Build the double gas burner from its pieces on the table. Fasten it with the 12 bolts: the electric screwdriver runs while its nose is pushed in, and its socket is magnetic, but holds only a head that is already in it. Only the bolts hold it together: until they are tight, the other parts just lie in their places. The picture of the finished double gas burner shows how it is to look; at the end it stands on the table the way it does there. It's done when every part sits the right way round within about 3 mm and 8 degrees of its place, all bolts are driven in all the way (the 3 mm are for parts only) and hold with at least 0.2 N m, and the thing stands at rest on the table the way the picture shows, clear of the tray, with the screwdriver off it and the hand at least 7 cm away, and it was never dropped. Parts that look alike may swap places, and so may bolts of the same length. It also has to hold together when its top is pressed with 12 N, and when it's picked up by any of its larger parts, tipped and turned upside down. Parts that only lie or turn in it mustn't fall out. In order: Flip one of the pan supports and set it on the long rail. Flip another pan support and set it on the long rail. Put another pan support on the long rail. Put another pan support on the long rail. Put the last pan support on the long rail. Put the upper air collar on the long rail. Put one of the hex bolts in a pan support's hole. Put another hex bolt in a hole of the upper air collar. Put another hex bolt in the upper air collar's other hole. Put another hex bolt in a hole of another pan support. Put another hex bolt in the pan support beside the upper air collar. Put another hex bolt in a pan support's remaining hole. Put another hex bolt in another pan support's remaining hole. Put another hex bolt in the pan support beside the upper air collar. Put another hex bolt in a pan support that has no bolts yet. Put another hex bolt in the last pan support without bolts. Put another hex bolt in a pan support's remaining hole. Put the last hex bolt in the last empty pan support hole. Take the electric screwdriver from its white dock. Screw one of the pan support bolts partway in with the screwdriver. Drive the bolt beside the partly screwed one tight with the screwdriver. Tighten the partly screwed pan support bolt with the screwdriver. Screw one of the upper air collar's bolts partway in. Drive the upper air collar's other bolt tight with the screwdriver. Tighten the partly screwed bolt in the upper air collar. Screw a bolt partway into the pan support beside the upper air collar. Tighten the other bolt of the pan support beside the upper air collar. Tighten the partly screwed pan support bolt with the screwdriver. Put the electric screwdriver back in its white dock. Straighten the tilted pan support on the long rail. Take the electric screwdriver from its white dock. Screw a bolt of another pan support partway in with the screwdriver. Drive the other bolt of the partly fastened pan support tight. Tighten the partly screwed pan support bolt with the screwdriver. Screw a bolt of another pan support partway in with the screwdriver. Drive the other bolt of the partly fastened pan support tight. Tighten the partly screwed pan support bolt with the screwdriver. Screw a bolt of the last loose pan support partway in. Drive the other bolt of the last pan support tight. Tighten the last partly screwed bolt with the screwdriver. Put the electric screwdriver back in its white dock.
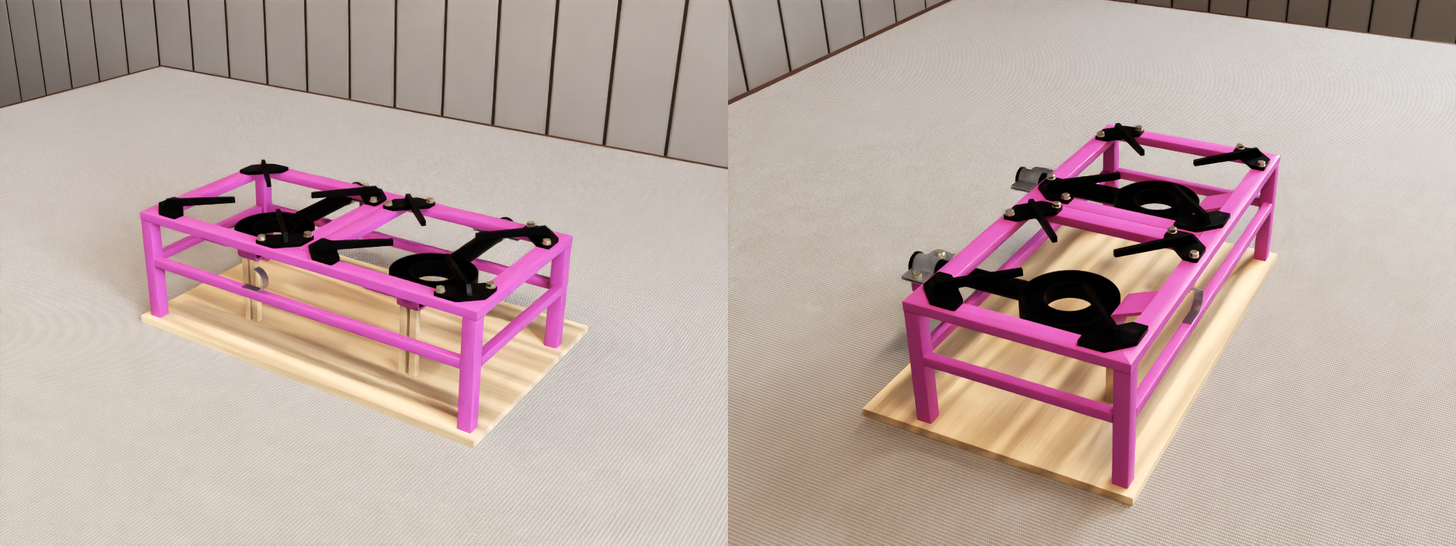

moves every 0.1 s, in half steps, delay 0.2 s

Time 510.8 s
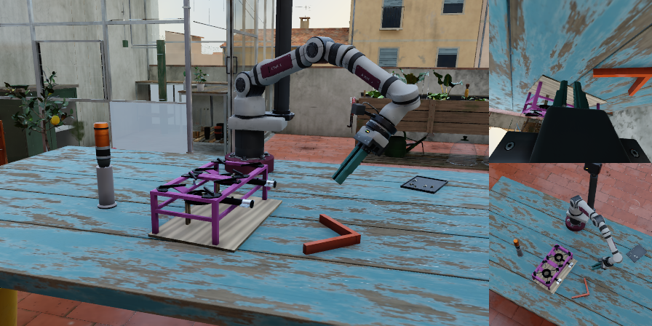C514 R561566495441580495516505402010

R590514566508500479500
R589514564510500478500
R586514561510498476500
R587512558508498477500
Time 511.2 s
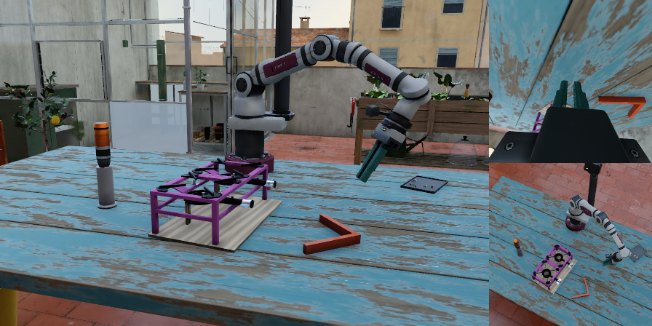C514 R580569509454589499517508402010

R590510560508498477500
R592508565510496476500
R590508568510496476500
R587508571508496477500
